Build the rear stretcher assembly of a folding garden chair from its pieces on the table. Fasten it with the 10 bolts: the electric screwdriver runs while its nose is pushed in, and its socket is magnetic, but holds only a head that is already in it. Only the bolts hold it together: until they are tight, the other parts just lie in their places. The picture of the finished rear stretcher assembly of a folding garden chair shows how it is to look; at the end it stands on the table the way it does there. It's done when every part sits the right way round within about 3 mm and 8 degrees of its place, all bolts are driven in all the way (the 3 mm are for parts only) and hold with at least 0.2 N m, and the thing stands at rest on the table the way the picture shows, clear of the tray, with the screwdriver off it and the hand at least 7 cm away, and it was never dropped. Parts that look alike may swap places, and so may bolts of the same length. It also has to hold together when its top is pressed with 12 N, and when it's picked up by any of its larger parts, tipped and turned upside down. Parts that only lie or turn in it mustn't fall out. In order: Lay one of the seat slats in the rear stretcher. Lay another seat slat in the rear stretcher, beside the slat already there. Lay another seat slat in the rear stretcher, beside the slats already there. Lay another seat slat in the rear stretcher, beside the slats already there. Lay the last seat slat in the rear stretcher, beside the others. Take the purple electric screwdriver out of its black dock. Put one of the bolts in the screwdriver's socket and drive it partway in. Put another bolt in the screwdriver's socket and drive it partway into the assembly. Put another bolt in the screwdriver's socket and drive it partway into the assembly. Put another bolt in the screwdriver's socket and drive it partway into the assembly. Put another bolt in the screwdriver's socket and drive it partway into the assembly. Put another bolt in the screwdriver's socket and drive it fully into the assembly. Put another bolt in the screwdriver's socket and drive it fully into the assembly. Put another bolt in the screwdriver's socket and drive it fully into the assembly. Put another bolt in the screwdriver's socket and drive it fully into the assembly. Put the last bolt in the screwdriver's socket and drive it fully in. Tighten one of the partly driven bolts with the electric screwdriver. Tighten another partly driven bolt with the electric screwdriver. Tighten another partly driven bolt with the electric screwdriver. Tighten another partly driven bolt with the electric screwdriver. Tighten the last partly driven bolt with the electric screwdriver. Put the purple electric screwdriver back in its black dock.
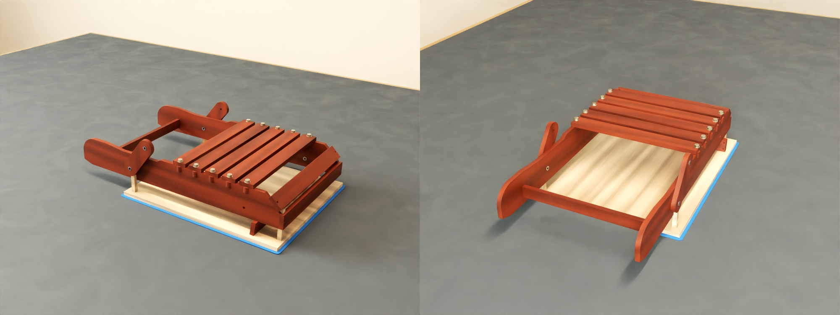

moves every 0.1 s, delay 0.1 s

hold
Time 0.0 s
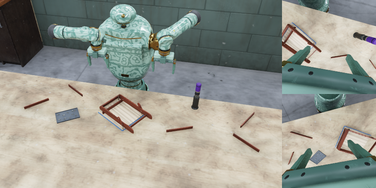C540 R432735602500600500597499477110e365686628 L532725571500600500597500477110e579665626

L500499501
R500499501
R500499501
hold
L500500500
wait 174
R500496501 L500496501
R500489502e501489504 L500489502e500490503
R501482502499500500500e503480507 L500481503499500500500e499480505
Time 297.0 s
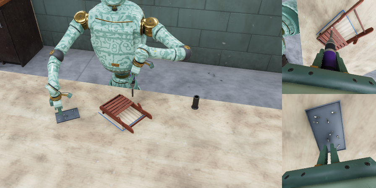C540 R369793553500600500536500407010e359729624 L483739569465594504485499401032e566707595

R505508501500490500500
R506511501500490500500
R504510501500494500500
R501507500500497500500
R500505500
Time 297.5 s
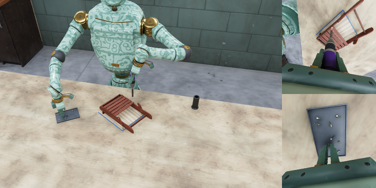C540 R371798554500600500547500412010e361731624 L483739569465594504485499401032e566707595

R500503500
R500502501
hold
R501500501
R501500501500500500497
hold
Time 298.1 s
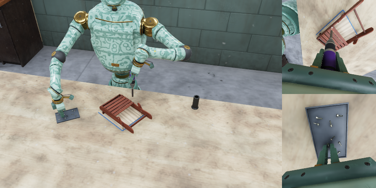C540 R371800554500600500547500412010e361731624 L483739569465594504485499401032e566707595

R500500501
hold
R500500501500500500495
hold
hold
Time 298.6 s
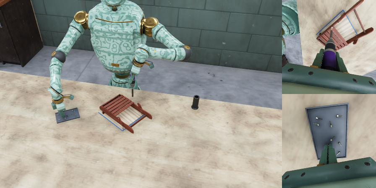C540 R371800554500600500547500412002e361731624 L483739569465594504485499401032e566707595

hold
hold
hold
hold
hold
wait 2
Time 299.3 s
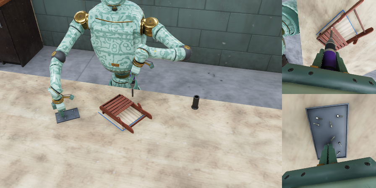C540 R371800554500600500547500412002e361731624 L483739569465594504485499401032e566707595

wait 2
R500499500 L499498501
R502489501 L490499501500500502500
R505477503499502497500 L478500501500500504500
R514475512499509486500 L466501502501500507500
R525479522499517474500 L457501504501500509500
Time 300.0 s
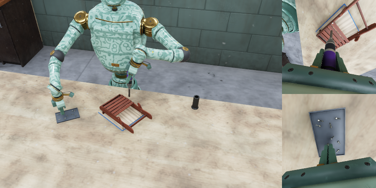C540 R373793555504600499545497411002e359731625 L476740569461592505485499401032e563708593

R530484528501522467500 L453502504501500509500
R532485531504523463500 L451502504501499509500
R533485531507521462500 L451502504501499510500
R531484531508519463500 L452502504501500510500e467522493
R526485526509515469500 L453502505501500510500
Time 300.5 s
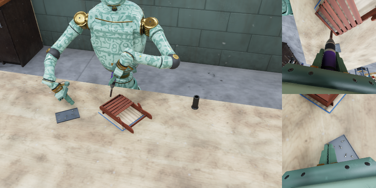C540 R390785570559580491501489401002e346737643 L450742571446584507486499401032e548717586

R519486519508511476500 L453502506501500510500
R514487510505506485500 L454502505501500510500
R509488503 L453501505501500510500
R505492500 L454500504501499510500
L457500503501499509500
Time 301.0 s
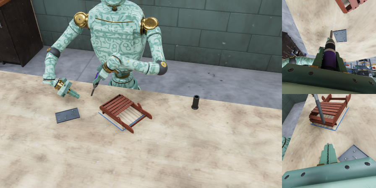C540 R398778576579560488485500401002e343741654 L424743573432573509485499401032e529727585

L467499502501500507500
L477499501501500505500
L488499500
R500499501
hold
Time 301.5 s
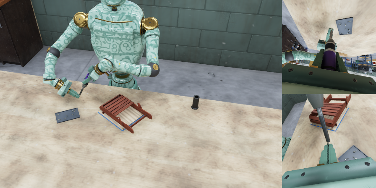C540 R398778576579560488485500401002e343741654 L411743574426566510486499401032e517731586

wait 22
R501498499
R501497498
R501496498
R502495499
R502496500
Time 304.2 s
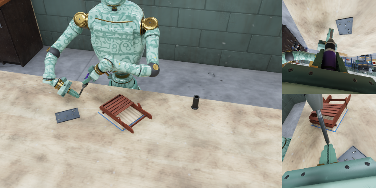C540 R398777576579560488485500401002e343740653 L411743574426566510486499401032e517732586

R501497500
R502497500
hold
R502498501 L500500501500500501500
R502498502
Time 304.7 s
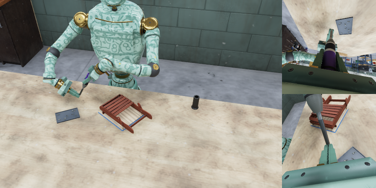C540 R398776575579561489485500401002e343740653 L411743574426566510486499401032e517731586

R501497502
R500497501
R500497500
R500498499
R501498499
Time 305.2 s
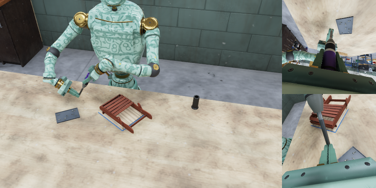C540 R398776576579561489485500401002e343740653 L411743574425566510486499401032e518732586

R502498499
R503496500
R503495501
R504493500
R505492500
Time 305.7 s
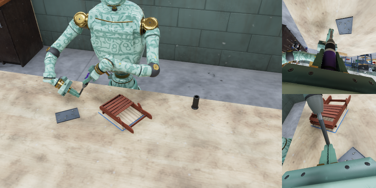C540 R399775575579561489485500401002e343740653 L411743574425566510486499401032e518731586

R504493500
R503495500
hold
hold
R501497500
